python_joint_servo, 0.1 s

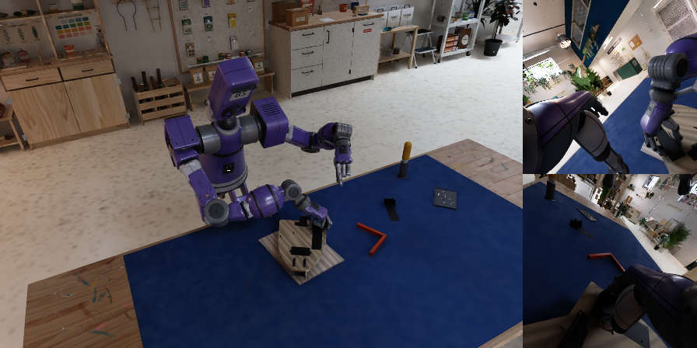R joints 81 -3 -76 90 35 -69 29, 417 234 82, -1 2 -100, 55 83 1, 33, tips 15 23 125, 24 72 126, 6 72 125, -10 42 57. L joints 5 49 50 130 91 -68 -20, 399 341 263, 37 -21 -90, -78 45 -43, 64, tips 15 7 125, 15 -101 125, 6 -44 74, -10 -40 66. Torso joints 409. Base. Camera 1399 -412 1104, -77 32 -54, 42 91 -5
right.servo_j([1.415, -0.058, -1.334, 1.565, 0.615, -1.203, 0.507])
right.gripper.move(0.033)
right.move_thumb(0.015, 0.023, 0.125)
right.move_index(0.024, 0.072, 0.126)
right.move_middle(0.006, 0.072, 0.125)
right.move_ring(-0.010, 0.042, 0.057)
left.servo_j([0.088, 0.854, 0.867, 2.260, 1.586, -1.191, -0.347])
left.gripper.move(0.064)
left.move_thumb(0.015, 0.007, 0.125)
left.move_index(0.015, -0.101, 0.125)
left.move_middle(0.006, -0.044, 0.074)
left.move_ring(-0.010, -0.040, 0.066)
torso.move(0.409)
base.move(0.000, 0.000, 0.000)

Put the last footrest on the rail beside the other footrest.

right.servo_j([1.414, -0.058, -1.334, 1.565, 0.615, -1.202, 0.506])
right.gripper.move(0.041)
right.move_thumb(0.015, 0.017, 0.124)
right.move_index(0.024, 0.077, 0.125)
right.move_middle(0.006, 0.077, 0.125)
right.move_ring(-0.010, 0.041, 0.059)
left.move_thumb(0.015, 0.006, 0.124)
